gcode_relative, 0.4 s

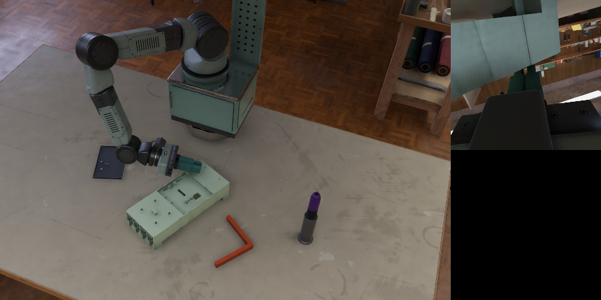R 299 72 92, -25 95 -21, -97 -25 1, 6. Camera 1345 531 1347, -66 -23 -72, -37 93 4

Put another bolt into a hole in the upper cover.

G91 G1 X0.5 Y1.0 Z-1.1 A0.0 B0.0 C0.0 S0.1
